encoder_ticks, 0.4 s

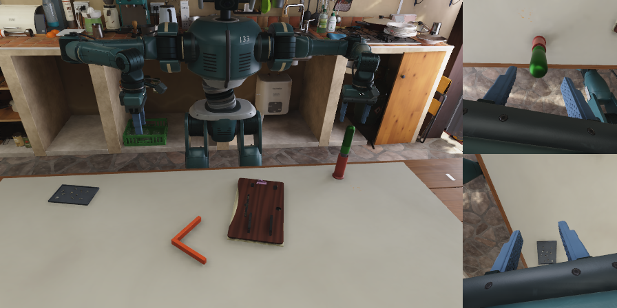R joints 105 72 -97 122 -82 94 -39, 371 -299 1062, 0 0 -100, 100 -1 0, 54. L joints 104 101 -99 122 -90 95 8, 298 451 1027, 0 0 -100, -21 -98 0, 66. Torso joints 445. Base. Camera 1277 -111 1543, -83 10 -55, 10 99 2
3239,2862,946,3433,1111,3114,1604,54,3232,3199,918,3431,1025,3132,2143,66,445,0,0,2048

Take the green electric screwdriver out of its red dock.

3239,2862,946,3433,1111,3114,1604,54,3169,3197,860,3422,973,3025,2135,66,445,0,0,2048
